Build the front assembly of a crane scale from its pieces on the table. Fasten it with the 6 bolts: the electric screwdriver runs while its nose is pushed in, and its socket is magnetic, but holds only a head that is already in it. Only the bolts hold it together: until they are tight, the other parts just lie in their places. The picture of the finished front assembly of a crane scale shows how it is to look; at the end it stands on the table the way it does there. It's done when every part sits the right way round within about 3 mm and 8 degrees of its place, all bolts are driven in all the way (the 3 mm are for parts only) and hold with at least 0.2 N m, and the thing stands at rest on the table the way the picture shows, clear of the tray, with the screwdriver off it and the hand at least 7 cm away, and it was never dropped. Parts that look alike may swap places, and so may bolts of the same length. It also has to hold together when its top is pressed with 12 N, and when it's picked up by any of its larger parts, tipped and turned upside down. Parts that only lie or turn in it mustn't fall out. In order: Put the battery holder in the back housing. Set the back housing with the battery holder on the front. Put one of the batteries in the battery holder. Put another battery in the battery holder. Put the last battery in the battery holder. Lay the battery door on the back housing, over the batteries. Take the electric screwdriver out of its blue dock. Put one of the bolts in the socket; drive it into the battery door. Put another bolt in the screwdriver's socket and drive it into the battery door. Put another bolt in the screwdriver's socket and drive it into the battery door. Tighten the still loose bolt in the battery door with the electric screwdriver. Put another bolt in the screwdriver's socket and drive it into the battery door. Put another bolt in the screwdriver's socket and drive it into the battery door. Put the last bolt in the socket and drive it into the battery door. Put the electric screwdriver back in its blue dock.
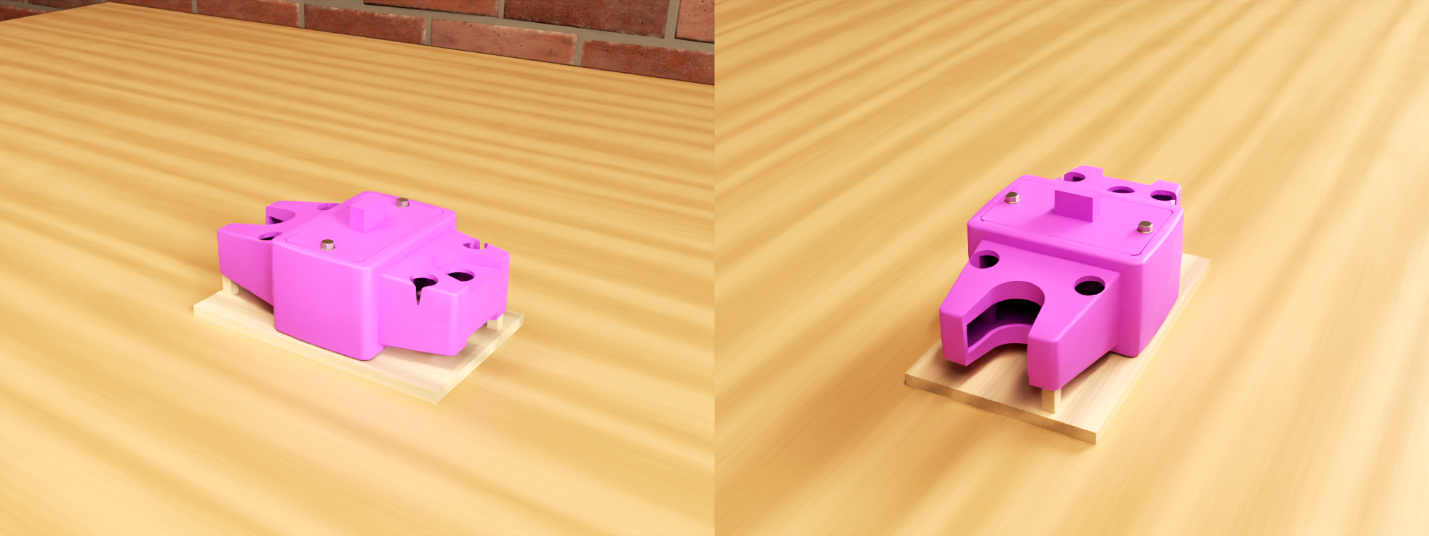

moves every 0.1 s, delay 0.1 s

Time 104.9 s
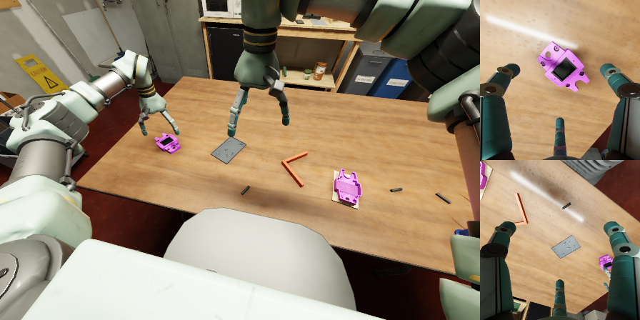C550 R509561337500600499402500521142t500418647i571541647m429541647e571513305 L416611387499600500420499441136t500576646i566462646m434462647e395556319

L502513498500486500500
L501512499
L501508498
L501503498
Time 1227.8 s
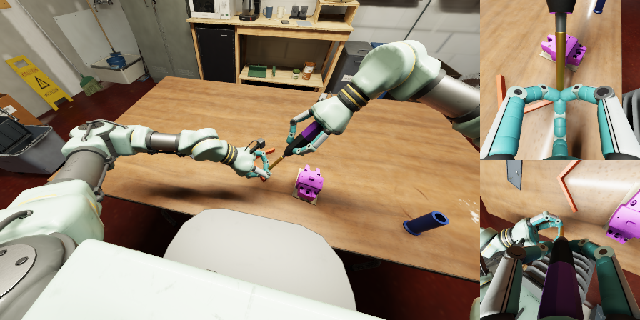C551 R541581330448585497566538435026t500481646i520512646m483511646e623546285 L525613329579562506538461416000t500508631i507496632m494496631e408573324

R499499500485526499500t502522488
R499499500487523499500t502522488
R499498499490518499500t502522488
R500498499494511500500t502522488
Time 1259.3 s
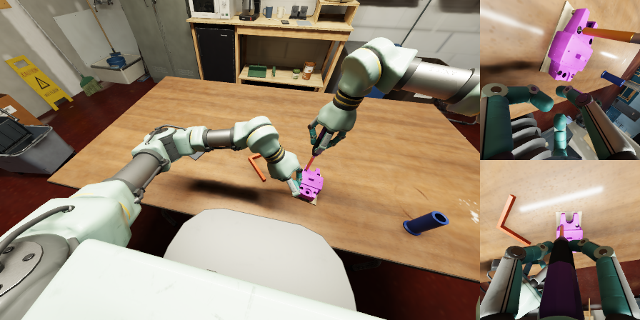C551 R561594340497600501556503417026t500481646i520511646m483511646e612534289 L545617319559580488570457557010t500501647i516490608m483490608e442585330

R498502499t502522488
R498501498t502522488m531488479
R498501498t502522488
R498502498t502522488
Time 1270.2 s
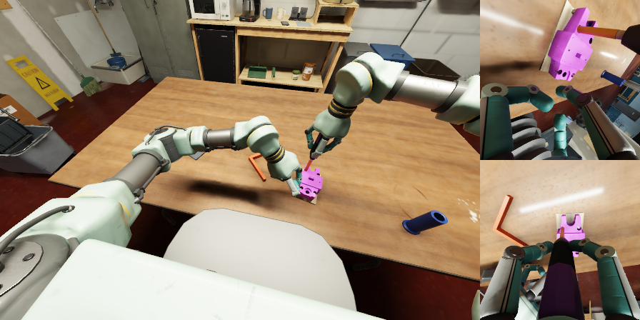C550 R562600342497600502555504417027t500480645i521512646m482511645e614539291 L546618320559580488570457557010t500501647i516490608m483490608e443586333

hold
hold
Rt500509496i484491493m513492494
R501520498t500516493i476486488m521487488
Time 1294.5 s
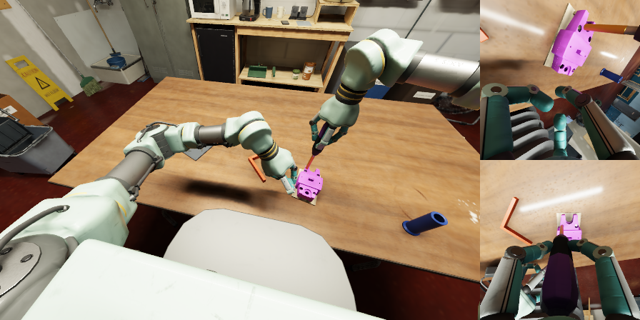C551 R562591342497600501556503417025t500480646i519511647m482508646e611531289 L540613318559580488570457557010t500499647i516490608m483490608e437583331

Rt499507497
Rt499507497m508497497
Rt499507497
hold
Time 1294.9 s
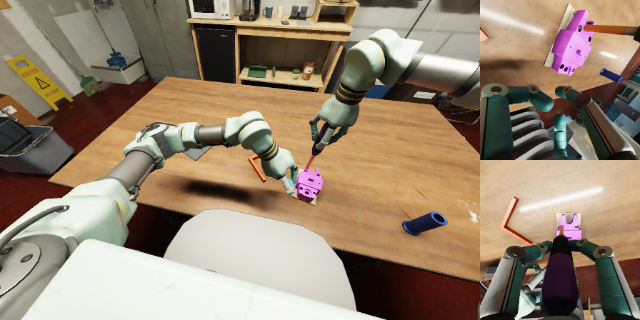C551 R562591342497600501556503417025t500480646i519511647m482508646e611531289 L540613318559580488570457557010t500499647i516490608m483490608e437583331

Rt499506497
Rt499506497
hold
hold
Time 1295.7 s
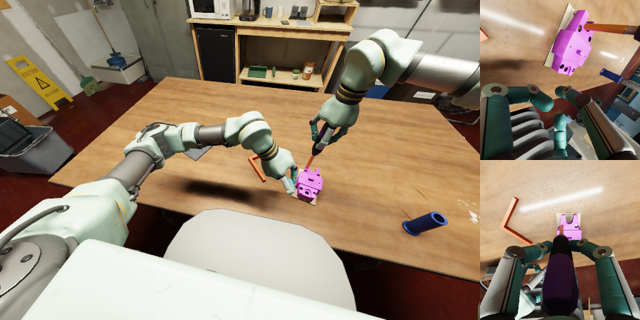C551 R562591342497600501556503417025t500480646i519511647m482508646e611531289 L540613318559580488570457557010t500499647i516490608m483490608e437583331

Rt499506497
Rt499506497m509497496
Rt499506497
hold
Rt499506498
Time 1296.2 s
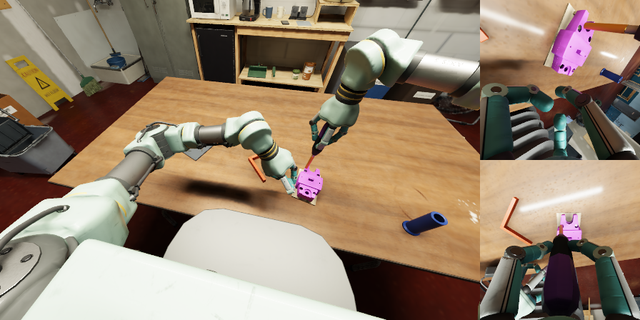C551 R562591342497600501556503417025t500480646i519511647m482509646e611531289 L540613318559580488570457557010t500499647i516490608m483490608e437583331

Rt499506498
Rt499506498
hold
Rt499506497
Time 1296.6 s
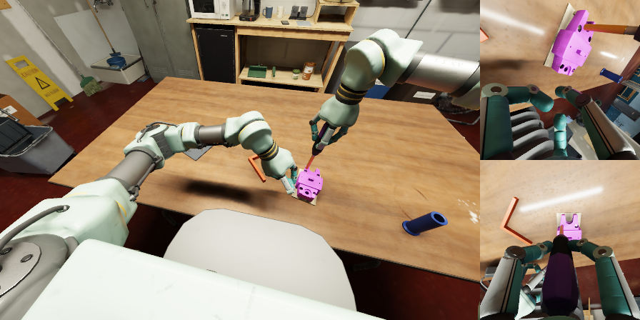C551 R562591342497600501556503417025t500480646i519511647m482509646e611531289 L540613318559580488570457557010t500499647i516490608m483490608e437583331

Rt499506497
Rt499506497
hold
Rt499506498
Rt499506498
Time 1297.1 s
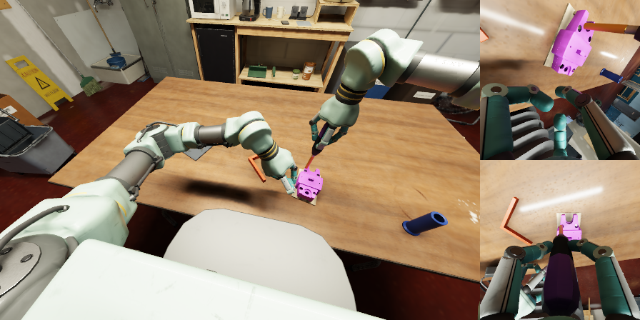C551 R562591342497600501556503417025t500480646i519511647m482509646e611531289 L540613318559580488570457557010t500499647i516490608m483490608e437583331

Rt499506498
hold
Rt499506497
Rt499506497
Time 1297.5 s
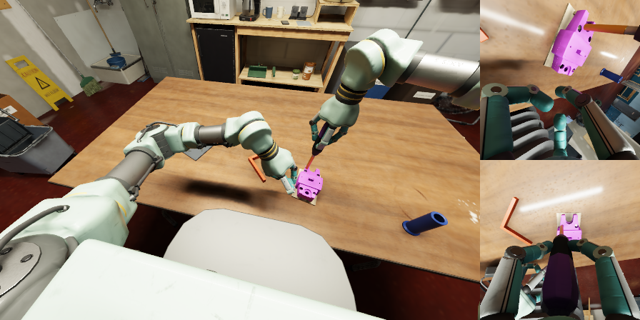C551 R562591342497600501556503417025t500480646i519511647m482509646e611531289 L540613318559580488570457557010t500499647i516490608m483490608e437583331

Rt499506497
Rt499506498
Rt499506498
Rt499506498
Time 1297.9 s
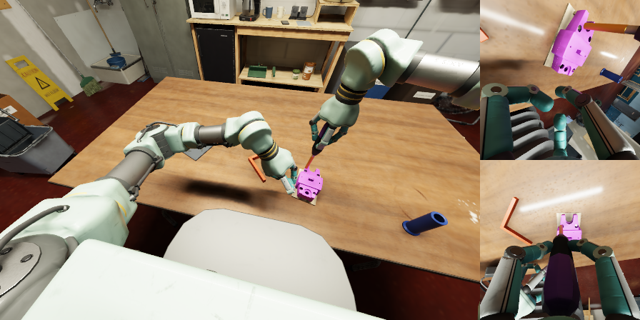C551 R562591342497600501556503417025t500480646i519511647m482509646e611531289 L540613318559580488570457557010t500499647i516490608m483490608e437583331

hold
Rt499506497
Rt499506497
Rt499506497
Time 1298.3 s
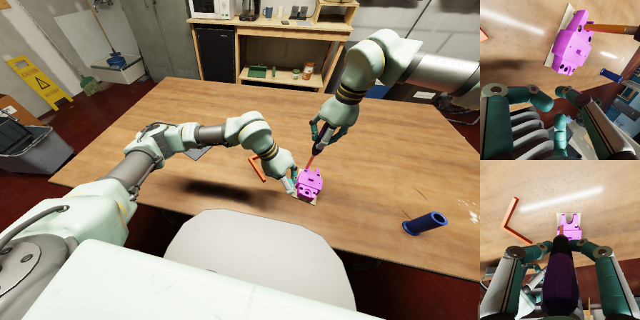C551 R562591342497600501556503417025t500480646i519511647m482509646e611531289 L540613318559580488570457557010t500499647i516490608m483490608e437583331

Rt499506498
Rt499506498
Rt499506498
hold
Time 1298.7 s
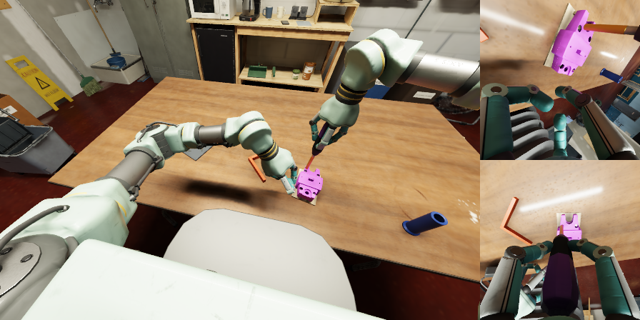C551 R562591342497600501556503417025t500480646i519511647m482509646e611531289 L540613318559580488570457557010t500499647i516490608m483490608e437583331

Rt499506497
Rt499506497
Rt499506497
Rt499506498
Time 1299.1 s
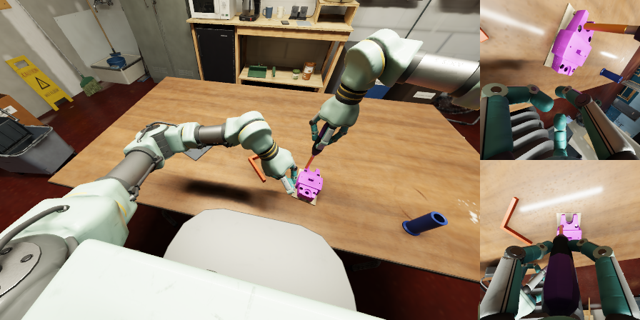C551 R562591342497600501556503417025t500480646i519511647m482509646e611531289 L540613318559580488570457557010t500499647i516490608m483490608e437583331

Rt499506498
Rt499506498
hold
Rt499506497
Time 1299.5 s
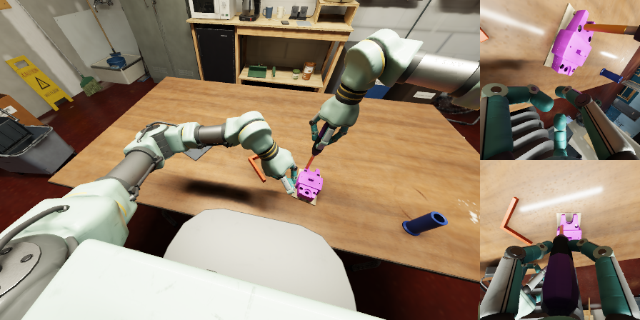C551 R562591342497600501556503417025t500480646i519511647m482509646e611531289 L540613318559580488570457557010t500499647i516490608m483490608e437583331

R499497499t499506497
R500495501
R501492504t499506498
R504491511t499506498
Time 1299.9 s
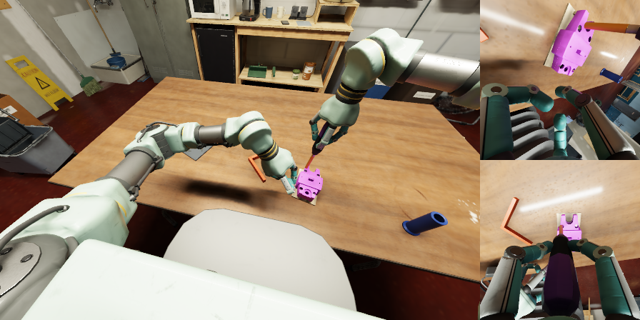C551 R562590342497600501556503417025t500480646i519511647m482509646e611531289 L540613318559580488570457557010t500499647i516490608m483490608e437583331

R508493518500500499500t499506498
R510497524499500498500
R510500527499500497500
R507507523t499506497
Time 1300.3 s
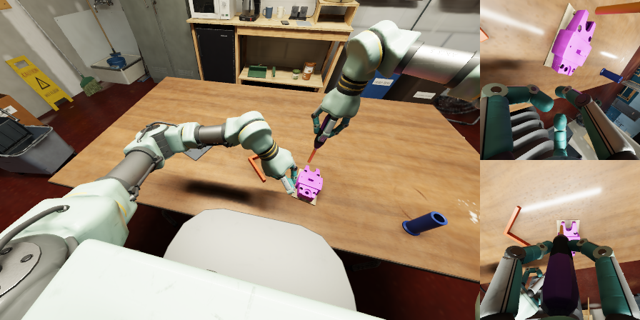C551 R565589350498600500556501417025t500480646i519511647m482509646e608530291 L540613318559580488570457557010t500499647i516490608m483490608e437583331

R504514516t499506497
R502522507500500499500t499506497
R500526501t499506498
R499526498t499506498
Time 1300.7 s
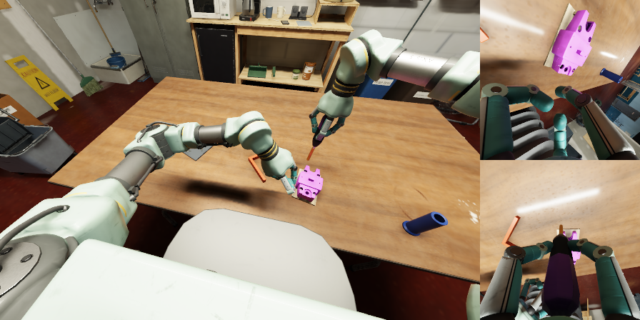C551 R571594356500600499555500417025t500480646i520511647m482509646e608531295 L544612318559580488570457557010t500499647i516490608m483490608e441581331

R498523498t499506498
R499514498t499506498
Rt499506497
R499499499t499506497
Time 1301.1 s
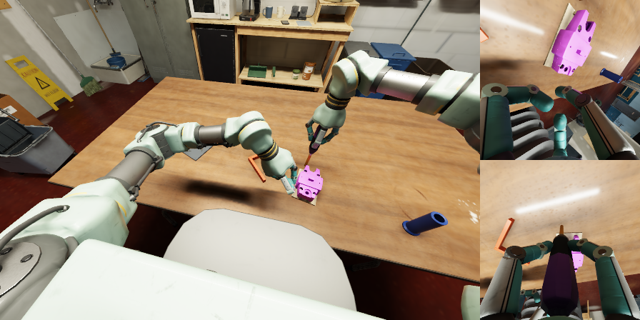C551 R567604355500600499556500417025t500480646i520511647m482509646e605538296 L540613318559580488570457557010t500499647i516490608m483490608e437583331

Rt499506497
Rt499506498
Rt499506498
Rt499506498
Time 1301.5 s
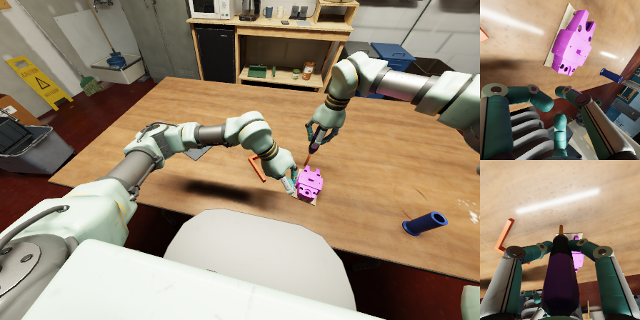C551 R571603356500600500555500417025t500480646i520511647m482509646e609537296 L544612319559580488570457557010t500499647i516490608m483490608e441581332

Rt499506498
Rt499506497
R499499498t499506497
R500501498t499506497
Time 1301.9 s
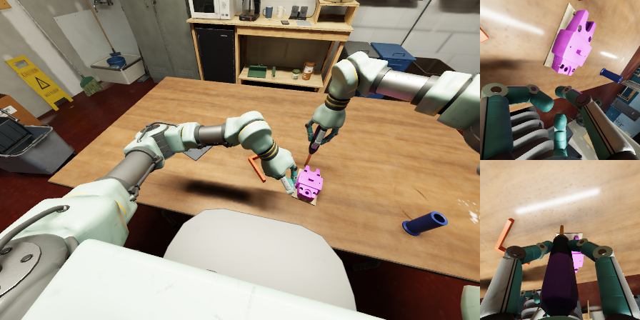C551 R571603355500600500555500417025t500480646i520511647m482509646e609537296 L544612318559580488570457557010t500499647i516490608m483490608e441581331

R500502498t499506498
R499503499t499506498
R499502499t499506498
R499497499t499506498
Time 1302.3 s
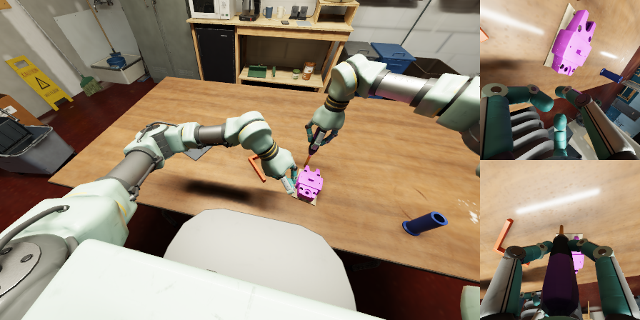C551 R571604355500600500555500417025t500480646i519510646m483509646e609538296 L544612318559580488570457557010t500499647i516490608m483490608e441581332

R500497498t499506498m508497497
Rt499506498
Rt499506497
Rt499506497
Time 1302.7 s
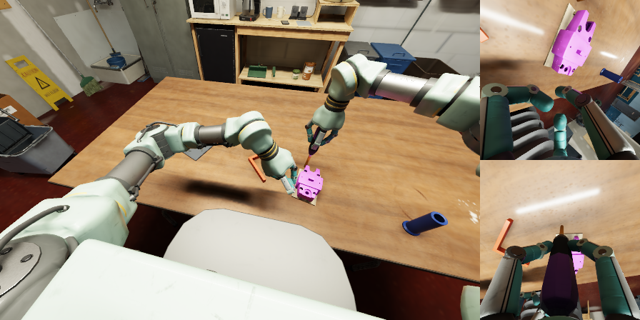C551 R571604355500600500555500417025t500480646i520511646m482509646e609538296 L544612319559580488570457557010t500499647i516490608m483490608e441581331

Rt499506497
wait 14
Rt499508497i489493494m510496496
Rt499512495i482489490m515492492
R498499498t499511495i484491491m513493493
Rt500504499i494496498m505498498
Rt500499500i501500500m499501500
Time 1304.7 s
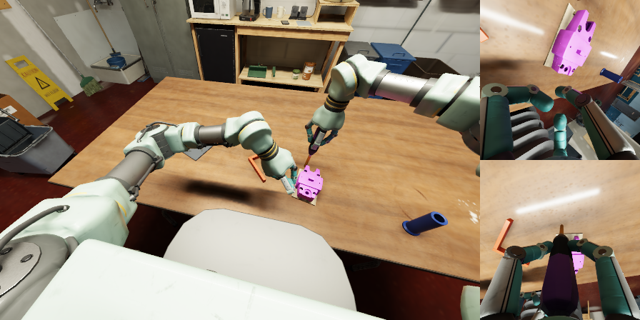C551 R571604355500600500555500417025t500480646i519510646m483508646e609538296 L544612318559580488570457557010t500499647i516490608m483490608e441581332

R500499499t500497500i502501500m498502500
Rt500496500i503502500m497502500
Ri502501500
Rt500499500
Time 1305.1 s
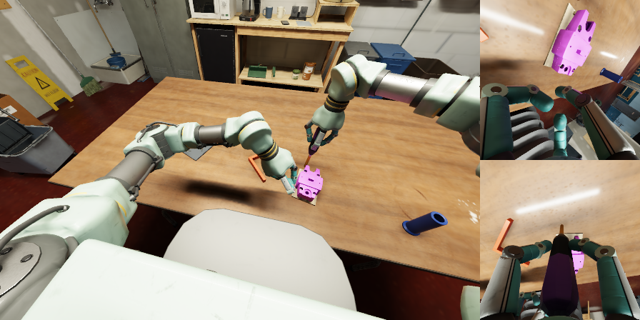C551 R571604355500600500555500417031t500477646i522512646m480510646e609538296 L544612319559580488570457557010t500499647i516490608m483490608e441581332

Rt500499500m498502500
hold
R501498498
R503499498i499500500
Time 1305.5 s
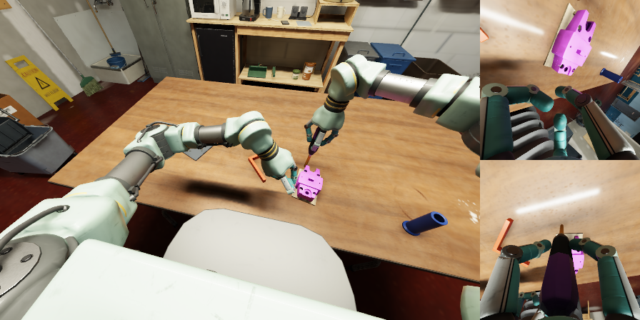C551 R571604355500600500555500417034t500475646i523512647m478512646e609538296 L544612319559580488570457557010t500499647i516490608m483490608e441581332

R504501498t500503499i495498498m505498499
R502504498t500508497i489494495m511495496
R500505498t500512496i484491493m516492493
R499505498t500509497i488493495m512494495
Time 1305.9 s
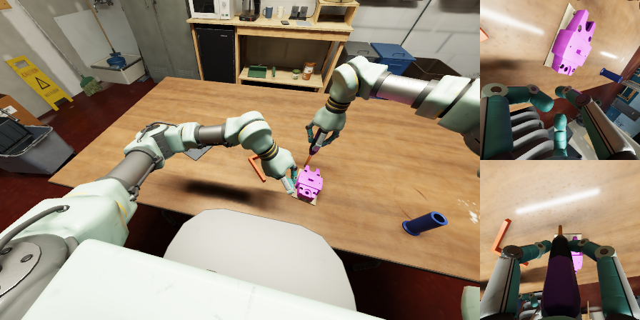C551 R572605355500600500555500417029t500478645i520511645m481510645e610539295 L544612319559580488570457557010t500499647i516490608m483490608e441581332

R500505499t500507498i489494496m510495496
R501506499t500505498i491495497m508496497
Rt500504499i493497498m506497498
R500505499t500503499i494498498m504498498
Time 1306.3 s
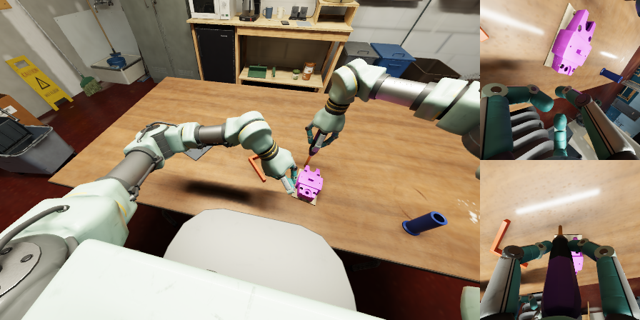C551 R572606355500600500555500417028t500478645i520511645m481510645e610539295 L544612319559580488570457557010t500499647i516490608m483490608e441581332

R500504499t500506498i490495496m509495497
Rt500511495i484491492m515492493
Rt500512495i483491492m516492492
hold
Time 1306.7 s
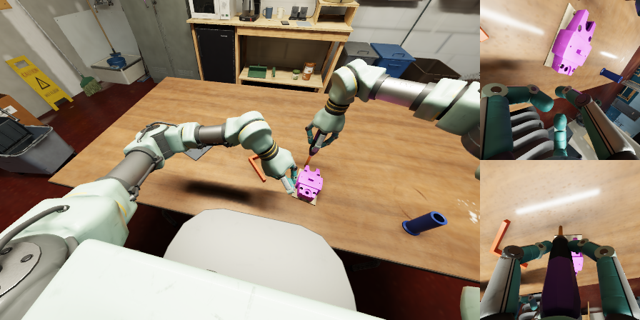C551 R572606355500600500555500417027t500479645i519511645m481510645e610540296 L544612319559580488570457557010t500499647i516490608m483490608e441581332

hold
hold
Rm515493493
hold
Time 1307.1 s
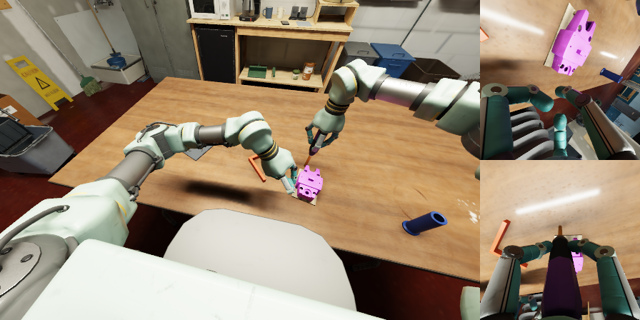C551 R572606355500600500555500417027t500479645i519511645m481510645e610540296 L544612319559580488570457557010t500499647i516490608m483490608e441581332

hold
hold
hold
hold
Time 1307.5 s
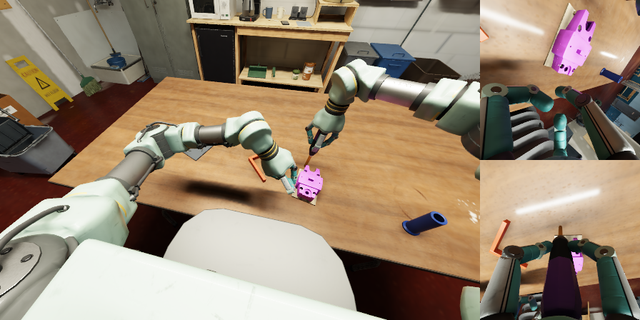C551 R572606355500600500555500417027t500479645i519511645m481510645e610540296 L544612319559580488570457557010t500499647i516490608m483490608e441581332

Ri484490492
Rm516493493
R500501498t500519491i475485485m524488486
R501498499t500524486i468482478m530485479
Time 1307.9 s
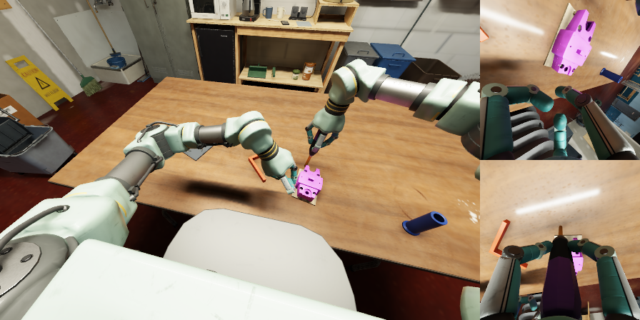C551 R572606355500600500555500417027t500479645i519511645m482510645e610540296 L544612319559580488570457557010t500499647i516490608m483490608e441581332

R501492499t500525486m531485479
R500484499
R498473498i468481477
R497461497
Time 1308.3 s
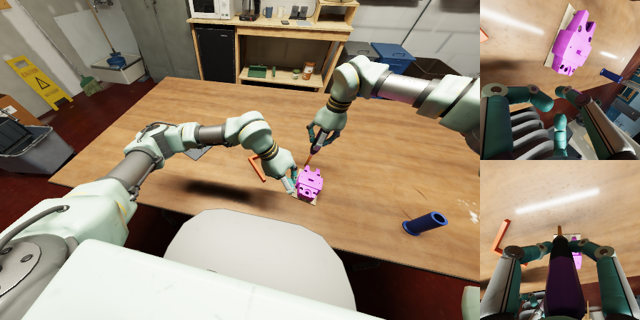C551 R573604355500600499555500417026t500480644i519511645m482509644e610538295 L544612319559580488570457557010t500499647i516490608m483490608e441581332

R496456492
R495456487
R495462484
R496470486
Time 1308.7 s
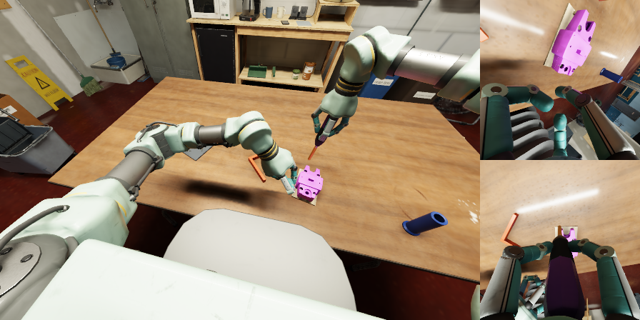C551 R572589352500600500555500417026t500480644i519511645m482509644e610530293 L544612318559580488570457557010t500499647i516490608m483490608e441581332

R497480490
hold
hold
hold
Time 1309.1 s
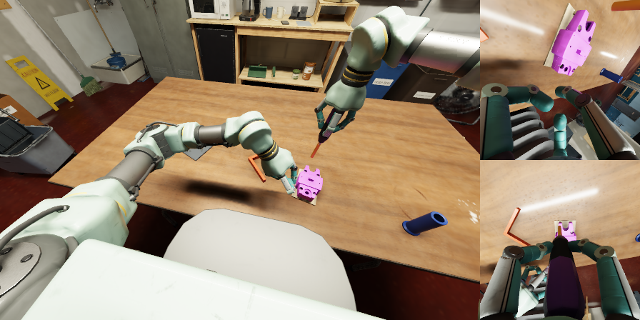C551 R567584349500600500556500417026t500480644i519511645m482509644e607526291 L540613318559580488570457557010t500499647i516490608m483490608e437583331

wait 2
R499497498
Rm531486480
hold
Rm531486479
Ri467481476
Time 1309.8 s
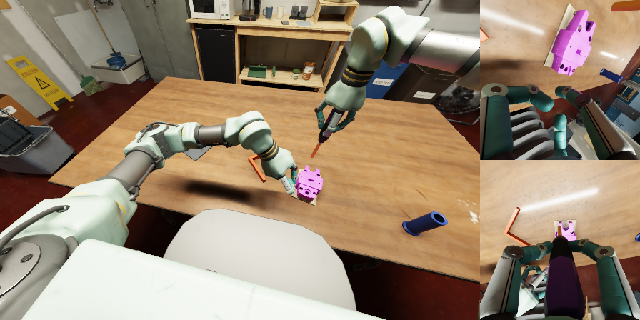C551 R571583349500600500555500417026t500480644i519511645m482510644e611525291 L544612319559580488570457557010t500499647i516490608m483490608e441581332

hold
hold
hold
hold
Rm531486479
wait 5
Rt501523487
Rt501523487
Rt501523487
Rt501523487
Rt501523487
Rt501523487
Rt501523487
Rt501523487m531487479
Rt501523487
Rt501523487i466481475
Rt501523487
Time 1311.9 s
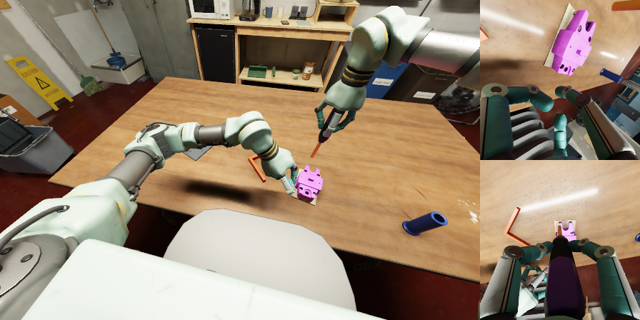C551 R571583349500600500555500417026t500480644i520511645m483510644e611525291 L544612319559580488570457557010t500499647i516490608m483490608e441581332

Rt501523487
Rt501523487i466481476m531486480
Rt501523487
Rt501523487i466481475
Rt501523487
Rt501523487i465481474
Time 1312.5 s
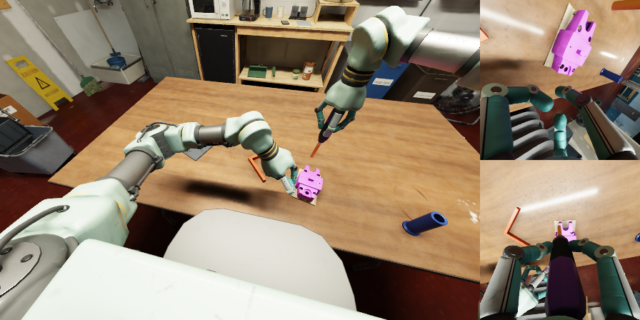C551 R571583349500600500555500417026t500480644i520511645m483510645e611525291 L544612319559580488570457557010t500499647i516490608m483490608e441581332

Rt501523487
Rt501523487
Rt501523487
Rt501523487
Rt501523488
Rt501523488
Rt501523488
Rt501522487
Rt501522487
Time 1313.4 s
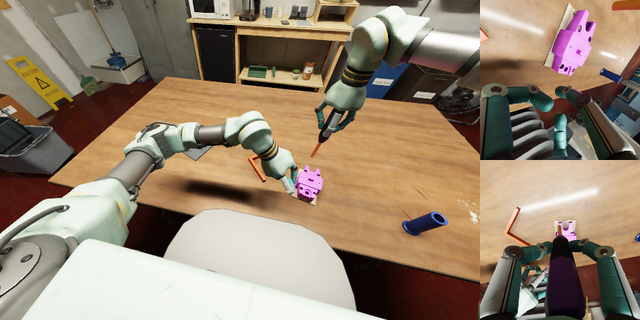C551 R571583349500600500555500417026t500480644i520511645m483510645e611525291 L544612319559580488570457557010t500499647i516490608m483490608e441581332

Rt501522488
Rt501522488
Rt501522488
Rt501522488
Rt501522488
Rt501522488
Rt501522488
Rt501522488i465481474
Rt501522488
Rt501522488
Rt501522488
